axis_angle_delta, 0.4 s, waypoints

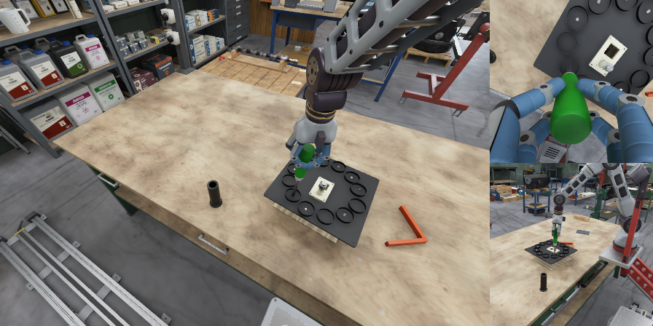R 661 276 270, 5 0 -100, 49 -87 3, 11, tips 21 -14 144, 18 14 144, -18 4 141, -18 -6 142. Base. Head 30 48. Camera 247 229 684, 58 33 -74, 50 -87 0

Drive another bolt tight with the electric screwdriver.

position: 0.0 0.0 0.3; gripper: 0.0; thumb: -0.2 2.6 -1.5; index: 0.0 -4.0 -2.6; middle: 0.0 -2.9 -2.2; ring: 0.0 3.1 -2.2
base: 0.0 0.0 0.0
